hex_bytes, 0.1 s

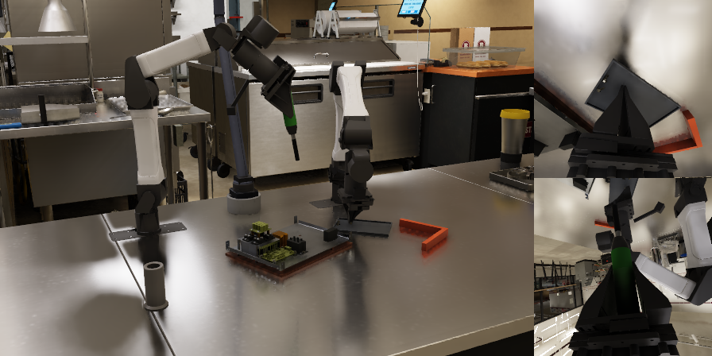R 50 230 1448, 76 65 3, -3 0 100, 30. L 217 531 1499, -1 100 1, 99 1 11, 1. Camera 1307, 0 26 96, 100 2 0

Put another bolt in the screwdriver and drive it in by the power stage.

800800800800800800BAA7E28137DE7FF7D79ADFFF
